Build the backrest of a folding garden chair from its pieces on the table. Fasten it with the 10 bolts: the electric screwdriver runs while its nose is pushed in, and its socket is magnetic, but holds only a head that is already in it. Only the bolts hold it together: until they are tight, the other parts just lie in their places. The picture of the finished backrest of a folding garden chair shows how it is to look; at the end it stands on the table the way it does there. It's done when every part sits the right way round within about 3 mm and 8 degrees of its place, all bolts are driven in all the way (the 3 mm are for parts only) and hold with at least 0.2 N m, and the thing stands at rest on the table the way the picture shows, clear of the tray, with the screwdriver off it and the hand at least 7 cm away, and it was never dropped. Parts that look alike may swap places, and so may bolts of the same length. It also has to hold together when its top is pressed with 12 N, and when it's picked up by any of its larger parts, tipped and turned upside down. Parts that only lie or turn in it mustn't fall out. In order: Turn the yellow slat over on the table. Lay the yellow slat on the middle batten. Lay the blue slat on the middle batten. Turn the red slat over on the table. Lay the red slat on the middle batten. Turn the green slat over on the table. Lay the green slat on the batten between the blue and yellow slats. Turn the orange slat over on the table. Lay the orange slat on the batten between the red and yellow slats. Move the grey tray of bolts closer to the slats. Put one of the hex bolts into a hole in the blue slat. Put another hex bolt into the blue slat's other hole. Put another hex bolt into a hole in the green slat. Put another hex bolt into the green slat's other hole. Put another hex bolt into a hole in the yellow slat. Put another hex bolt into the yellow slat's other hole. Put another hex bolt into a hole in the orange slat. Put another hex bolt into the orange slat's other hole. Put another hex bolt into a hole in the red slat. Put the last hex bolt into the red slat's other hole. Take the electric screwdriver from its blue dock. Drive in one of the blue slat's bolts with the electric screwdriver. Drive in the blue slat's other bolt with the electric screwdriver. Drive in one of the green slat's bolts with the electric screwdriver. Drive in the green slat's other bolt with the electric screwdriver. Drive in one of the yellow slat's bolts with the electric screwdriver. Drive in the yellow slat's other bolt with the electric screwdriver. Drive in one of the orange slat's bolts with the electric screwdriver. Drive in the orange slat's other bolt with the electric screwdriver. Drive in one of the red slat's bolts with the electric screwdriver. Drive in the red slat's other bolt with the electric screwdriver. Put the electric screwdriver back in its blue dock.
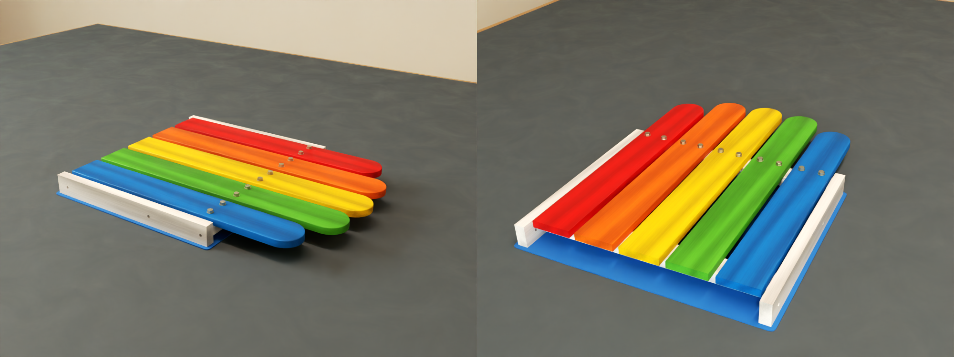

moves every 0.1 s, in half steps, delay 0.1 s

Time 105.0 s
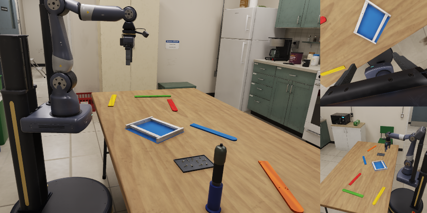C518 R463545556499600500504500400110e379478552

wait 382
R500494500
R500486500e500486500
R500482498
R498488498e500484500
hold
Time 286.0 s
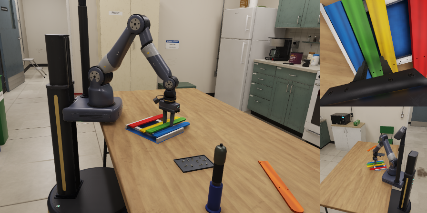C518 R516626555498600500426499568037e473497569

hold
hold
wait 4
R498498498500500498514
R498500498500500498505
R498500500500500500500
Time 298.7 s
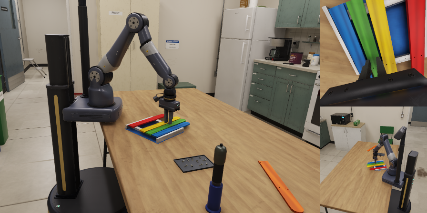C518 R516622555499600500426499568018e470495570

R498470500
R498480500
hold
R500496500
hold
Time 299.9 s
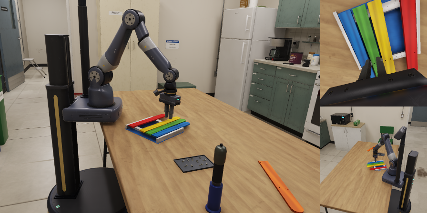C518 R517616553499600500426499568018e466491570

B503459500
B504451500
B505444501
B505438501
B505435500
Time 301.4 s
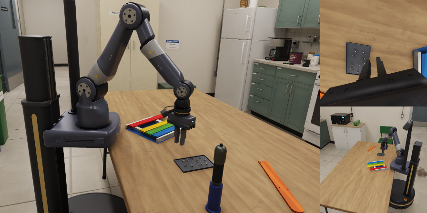C518 R526616478499600501426499568018e475491494

hold
B502497500
B503496500
B503495501
B503494501
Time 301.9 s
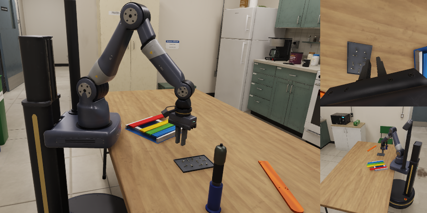C518 R527616477499600500426499568018e476491493

B504493500
B505493500
B505492500
B505491500
B505491500
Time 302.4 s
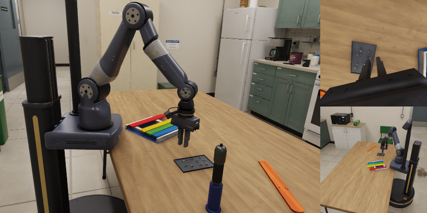C518 R529616473499600500426499568018e479491490

B505491500
B505491500
B505491500
B505492500
B505492500
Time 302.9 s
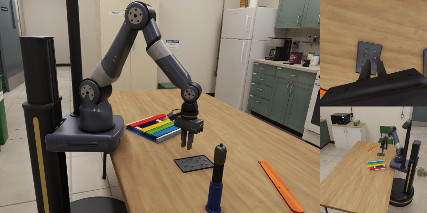C518 R532616468499600500426499568018e482491485

B505492500
B505493500
B504494500
B503495500
B503495500
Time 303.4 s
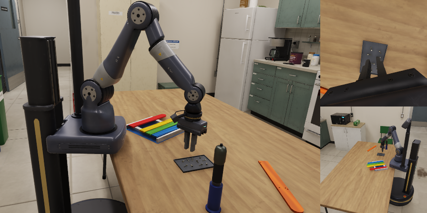C518 R535616465499600500426499567018e485491481

B502496500
B501497500
hold
B502498500
B506492500
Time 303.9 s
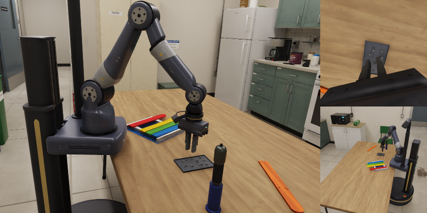C518 R536616463499600500426499568018e485491479

B512481500
B518469500
B524460500
B528453500
B530450501
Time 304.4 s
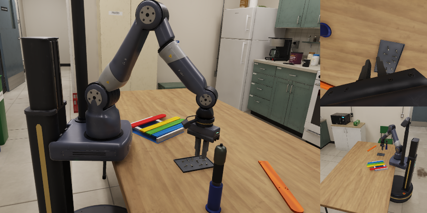C518 R545616448499600500426499567018e494491467

B532447501
B531448500
B529453500
B524460500
B519468500
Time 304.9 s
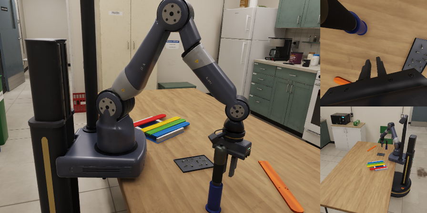C518 R563616422499600500426499567018e512491440

B513478500
B506490500
hold
hold
hold
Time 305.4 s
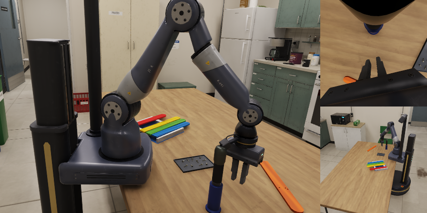C518 R568616415499600500426499567018e518491431

hold
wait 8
R500500502500496500500
R505500509502488498500
R513500518505472495503
R522498530509452493500
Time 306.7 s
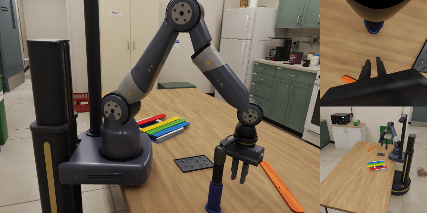C518 R569616415499600501423499564018e518491431

R528498543515436494504
R532498552519422495500
R536498556521412495503
R535498558522410499500
R533498558522410503504
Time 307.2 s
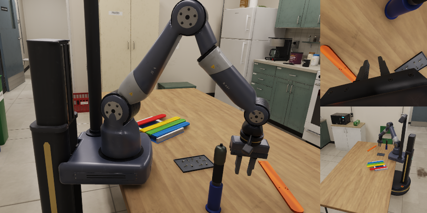C518 R577616427499599515400498507028e523494432

R530500555521410505500
R528498553521412509503
R528498551518412513500
R526498551516410515504
R527498549512412516500
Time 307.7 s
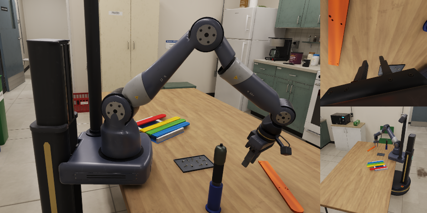C518 R586615442473593524430498429035e537506437

R529498547509410520503
R530498543505412521500
R530498539501412520504
R532498539499412520500
R535498538495412521503
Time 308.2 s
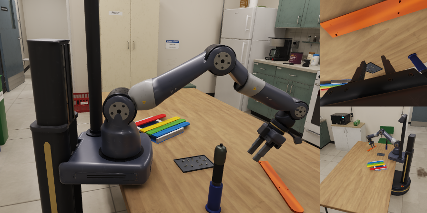C518 R594615454447584495507499400046e550526452

R539498538489412519500
R541496537487410516504
R545494535486410514500
R547496536482412511503
R547500536481418507500
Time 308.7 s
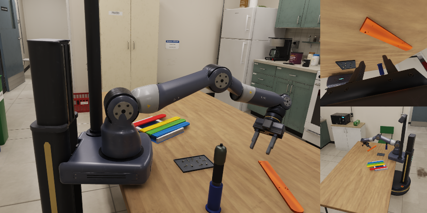C518 R606614465458572445579500439053e553544473

R543508533483426505500
R534520526488444502500
R524532516492464499500
R511538506496482499500
R502536502500492500504
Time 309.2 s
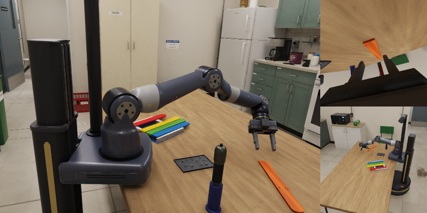C518 R616617473493562422600500491056e549548486

R498526498
R498516498500500498500
hold
hold
R498498498
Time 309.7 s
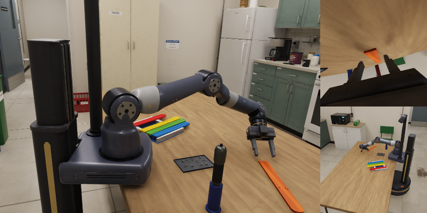C518 R617625474497561421600500497060e550551486

R498498498500500500503
hold
R498498498500500500494
hold
hold
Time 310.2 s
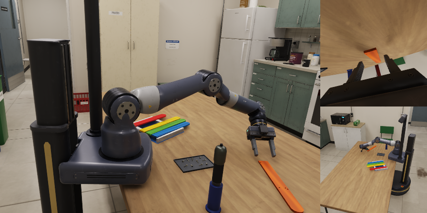C518 R617625474497561421600500497058e550551486

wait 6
R498498500500500500503
R498502498
R497506495502500500495
R497508493
R497506493
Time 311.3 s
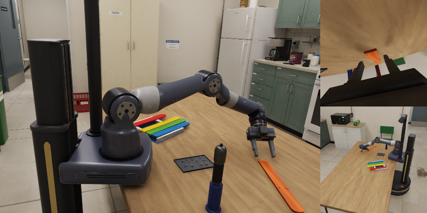C518 R616625473497561421600500496055e550551486

R497508493
R497508493500500500497
R497508493
R497508493
R497508495
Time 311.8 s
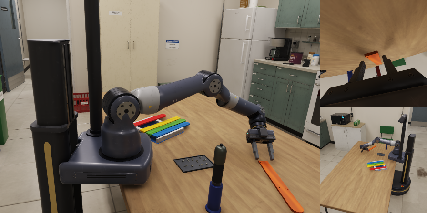C518 R616628472497561421600500496052e550552486

R498510498
R500510500
R498510500
R498508500
R498508498
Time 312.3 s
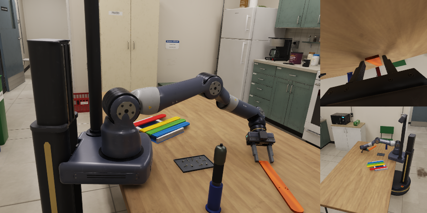C518 R616631472497561421600500496052e550554486

R498498498
hold
hold
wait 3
R498498498500500500460
R498498498500500500460
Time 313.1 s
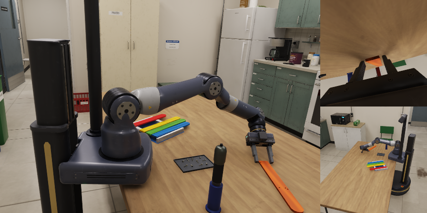C518 R616631472497561421600500496052e550554486

R500498498500498498460
R500498500500498498460
R498498500500500500500
hold
hold
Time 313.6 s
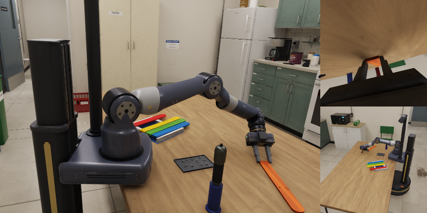C518 R616631472498561421600500497037e550554486

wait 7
R498496498
R498492498
R498480498502500500500
R498468498506500499500
R499448496514500498500
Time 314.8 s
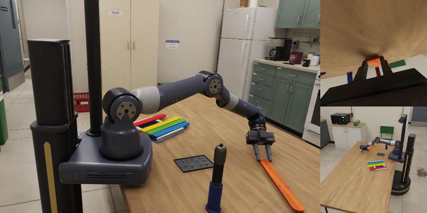C518 R616629472498563422600500497037e550552486

R499432494522500499500
R499416492530500501500
R499408492536502500500
R497400491541502498500
R498398490540500500500
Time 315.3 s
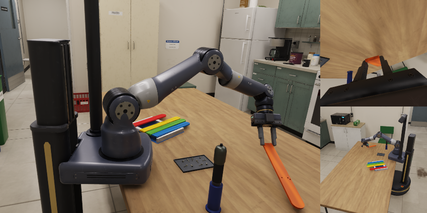C518 R616608470498581442600500496037e546528478

R498398490542500501500
R497402491545500499500
R498398490551500498500
R498400488555500498500
R500400486563502500500
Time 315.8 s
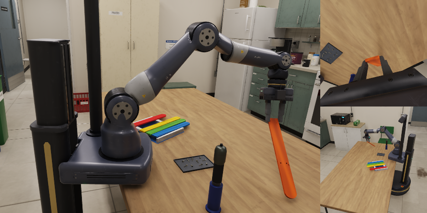C518 R616584469499597477600500497037e536507463

R500406488569500499500
R498420488575500498500
R498440488579500498500
R498466486575500500500
R497488481569500499500
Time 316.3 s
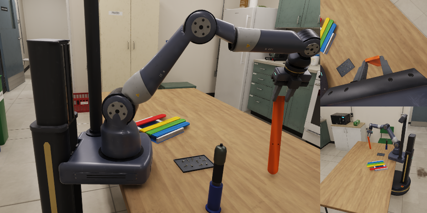C518 R616560465502587549600500497037e531499444

R496508475551500500500
R497516465533500499500
R497518455518500501500
R495518444
R496518437
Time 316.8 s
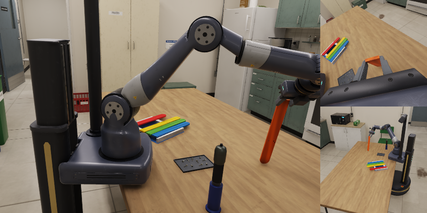C518 R615563456502564577600501497037e534504431

R496520433498500500500
R496526422494500499500
R495532414490500500500
R496542408484500499500
R497550404478500501500
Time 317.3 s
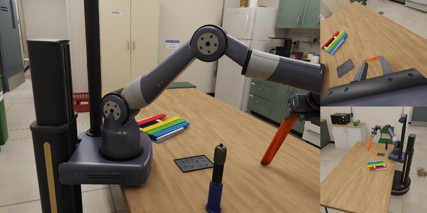C518 R615570435502567574600501497037e536510422

R496556406472500500500
R496562410467500501500
R497570417465500501500
R498578421464500500500
R497586427464500500500
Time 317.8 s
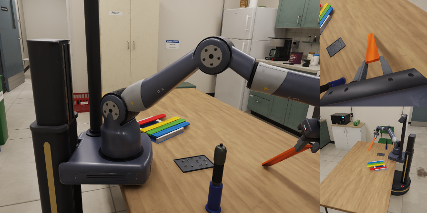C518 R614587411501584554600501497038e538517414

R496588437464500500500
R494590446464500500500
R495588457465500501500
R497582465470500499500
R498574473474500500500
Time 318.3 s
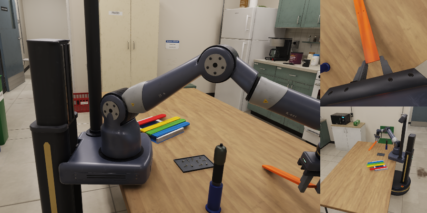C518 R613612395500597525600501497037e541522413

R497562481478500501500
R498552486480500499500
R498542490484500499500
R499534494488500500500
R498528498490500500500
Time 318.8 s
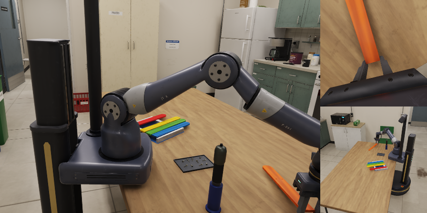C518 R613627390500600508600501496037e544527414

R498524500490500500500
R498518500492500499500
R498514498494500499500
R498510498
R498506500498500500500
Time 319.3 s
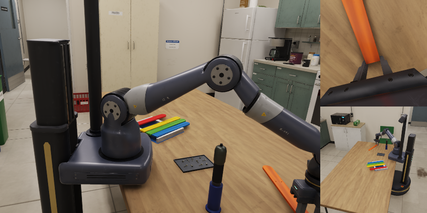C518 R613633390500600501600500496037e546529416

R498502500498500500500
hold
hold
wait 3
R498500500500500500515
hold
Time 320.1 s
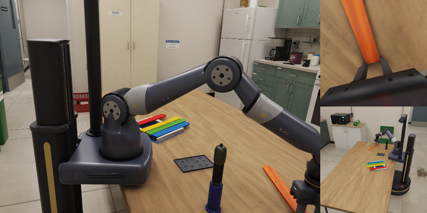C518 R613633390500600501600500497038e546529416

hold
hold
hold
R500494500
R500486500500502500500
R499474504500508500500
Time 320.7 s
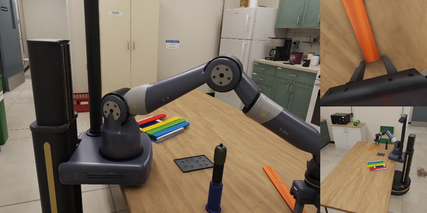C518 R613633390500600501600500496052e546529416

R499466508500516500500
R499468516500534500500
R498476524500554500504
R499486532500572500500
R500492538500586500500
